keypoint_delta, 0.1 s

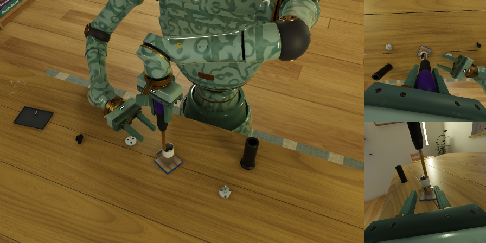R -125 910 727, 74 14 -66, -66 0 -75, 44. L -66 754 665, 0 100 0, -79 0 61, 35. Base. Camera 989, -1 76 65, 100 1 0

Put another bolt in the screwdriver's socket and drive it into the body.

R500500500500500500500500500 L500503500526499478472499520
